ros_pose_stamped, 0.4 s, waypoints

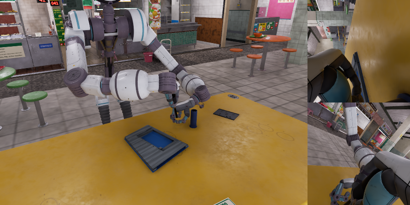R 611 176 977, -23 26 -94, -67 66 34, 24, tips 22 31 153, 35 74 155, 9 77 154. L 577 229 806, 59 -59 -55, 71 70 0, 0, tips 24 -51 133, 28 -66 134, 9 -56 81. Base. Camera 1529 -368 1458, -83 38 -42, 43 90 -3
right_pose: {position: {x: 0.6109, y: 0.1762, z: 0.9774}, orientation: {x: 0.376, y: -0.910, z: -0.164, w: 0.057}}
right_gripper: {position: 0.0243}
right_thumb: {thumb_x: 0.0219, thumb_y: 0.0306, thumb_z: 0.1526}
right_index: {index_x: 0.0346, index_y: 0.0737, index_z: 0.1547}
right_middle: {middle_x: 0.0091, middle_y: 0.0770, middle_z: 0.1539}
left_pose: {position: {x: 0.5771, y: 0.2289, z: 0.8060}, orientation: {x: 0.339, y: 0.813, z: -0.182, w: 0.436}}
left_gripper: {position: 0.0000}
left_thumb: {thumb_x: 0.0243, thumb_y: -0.0508, thumb_z: 0.1328}
left_index: {index_x: 0.0277, index_y: -0.0663, index_z: 0.1345}
left_middle: {middle_x: 0.0088, middle_y: -0.0558, middle_z: 0.0806}
base: {forward: 0.0000, left: 0.0000, turn_left: 0.000}

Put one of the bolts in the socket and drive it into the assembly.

right_pose: {position: {x: 0.6070, y: 0.1790, z: 0.9689}, orientation: {x: 0.376, y: -0.910, z: -0.164, w: 0.056}}
right_gripper: {position: 0.0093}
right_thumb: {thumb_x: 0.0256, thumb_y: 0.0637, thumb_z: 0.1416}
right_index: {index_x: 0.0314, index_y: 0.0584, index_z: 0.1492}
right_middle: {middle_x: 0.0081, middle_y: 0.0612, middle_z: 0.1469}
left_pose: {position: {x: 0.5767, y: 0.2288, z: 0.8065}, orientation: {x: 0.339, y: 0.814, z: -0.182, w: 0.436}}
left_thumb: {thumb_x: 0.0250, thumb_y: -0.0528, thumb_z: 0.1318}
left_index: {index_x: 0.0279, index_y: -0.0642, index_z: 0.1334}
left_middle: {middle_x: 0.0088, middle_y: -0.0558, middle_z: 0.0802}
base: {forward: 0.0001, left: -0.0001, turn_left: 0.000}
